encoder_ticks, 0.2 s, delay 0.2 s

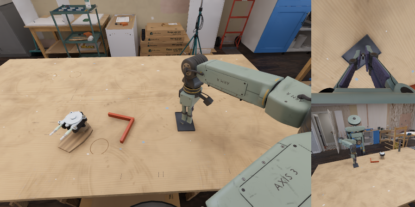R joints 70 108 -96 104 -75 83 163, 685 -165 49, -4 -5 -100, -75 66 0, 11. Torso joints 581. Base. Camera 239 -3 555, 73 -3 -68, -4 -100 0
2847,3281,952,3235,1198,2997,3902,11,581,0,0,2048

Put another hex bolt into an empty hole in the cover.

2761,3286,1001,3169,1209,3057,3711,0,580,0,0,2048
